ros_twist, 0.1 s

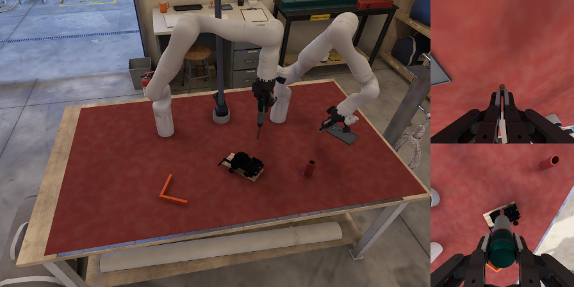R 366 102 360, 1 1 -100, 94 34 1, 34. L 282 489 96, -23 -33 -91, 41 -88 22, 3. Camera 1264 -256 1093, -69 12 -71, 17 98 0

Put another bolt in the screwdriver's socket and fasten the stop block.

right_twist: {linear: {x: -0.019, y: 0.011, z: -0.005}, angular: {x: 0.00, y: 0.00, z: 0.00}}
right_gripper: {position: 0.000}
left_twist: {linear: {x: 0.048, y: -0.160, z: 0.025}, angular: {x: -0.73, y: -0.27, z: -1.15}}
left_gripper: {position: 0.000}
